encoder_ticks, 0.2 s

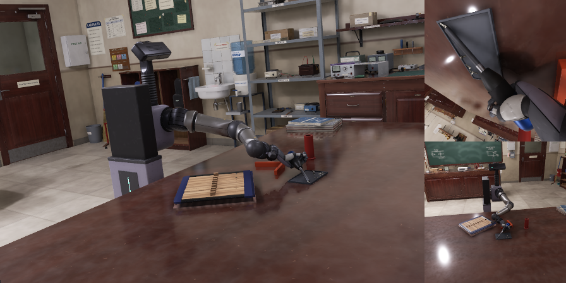R joints 60 63 -63 72 -10 93 -78, 78 -785 69, 56 -79 24, 37 -2 -93, 0, tips 13 41 102, 18 48 103, 4 34 101, -10 45 101. Torso joints 599. Base. Camera -1496 -1586 526, 76 61 -20, 60 -79 -11
2734,2769,1328,2864,1939,3105,1164,0,13,41,102,18,48,103,4,34,101,-10,45,101,599,0,0,2048

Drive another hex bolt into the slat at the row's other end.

2718,2787,1346,2853,1928,3143,1143,0,12,49,99,18,42,101,4,35,102,-10,45,101,599,0,0,2048
